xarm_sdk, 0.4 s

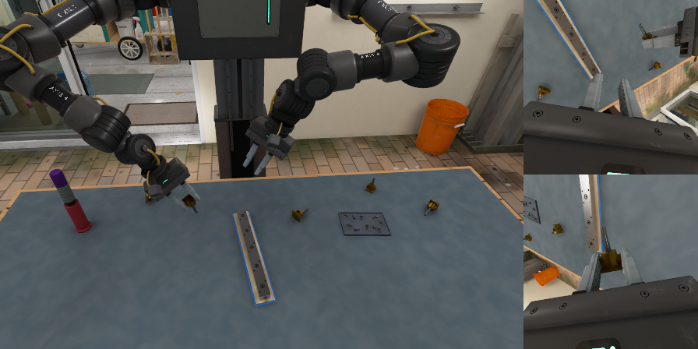R 410 -161 157, 0 51 -86, 34 -81 -48, 30. L 403 14 263, 0 -46 -89, -50 -77 40, 26. Camera 1056 -33 777, -77 8 -64, 10 100 1
right.set_servo_cartesian([410.3, -161.2, 156.8, -150.9, -9.9, 17.0])
right.set_gripper_position(230)
left.set_servo_cartesian([402.5, 13.8, 262.9, 156.0, -13.0, -27.2])
left.set_gripper_position(199)

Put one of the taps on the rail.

right.set_servo_cartesian([440.0, -97.9, 204.8, -146.5, -33.0, 39.3])
right.set_gripper_position(6)
left.set_servo_cartesian([463.6, 34.9, 315.9, 143.8, -3.3, -5.0])
